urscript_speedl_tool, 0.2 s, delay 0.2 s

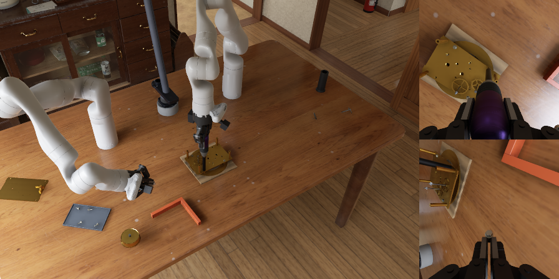R -225 1111 937, 48 70 53, -31 70 -64, 3. L -21 999 1048, 0 100 0, -37 0 -93, 33. Camera 1194, 0 69 72, 100 0 0

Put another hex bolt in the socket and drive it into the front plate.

speedl(in_tool([0.053, -0.040, 0.069, 0.31, 0.17, -1.27]), a=5) # right
rq_move(255) # right
speedl(in_tool([0.000, 0.000, 0.000, 0.00, 0.00, 0.00]), a=5) # left
rq_move(255) # left
